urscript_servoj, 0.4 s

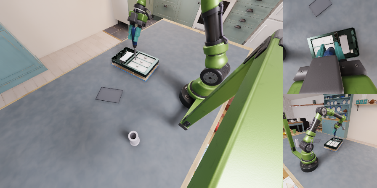R joints 4 30 -8 78 2 99 -144, 467 31 213, -4 49 -87, 100 9 1, 33. Camera 27 448 533, 36 -41 -84, -75 -67 0
servoj([0.0706, 0.5190, -0.1331, 1.3687, 0.0425, 1.7206, -2.5147])
rq_move(166)

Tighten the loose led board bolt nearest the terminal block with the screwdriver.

servoj([0.1470, 0.5425, -0.1269, 1.2493, -0.0507, 1.8798, -2.5923])
rq_move(255)
